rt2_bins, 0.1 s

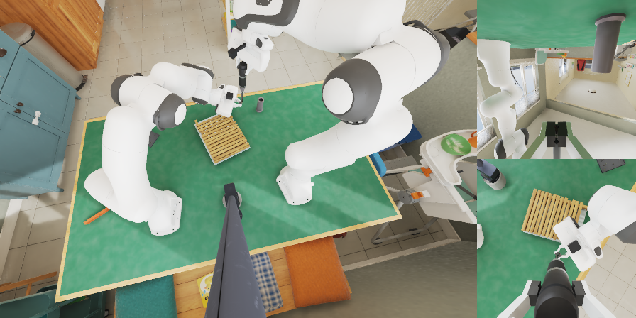R 509 -160 373, -21 34 -92, 85 53 0, 36. L 515 -150 142, -42 -90 -7, 91 -42 0, 3. Camera -105 -12 887, 35 -7 -93, -21 -98 0

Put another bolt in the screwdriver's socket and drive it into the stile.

0 128 128 128 128 128 128 255 128 128 128 128 128 128 238
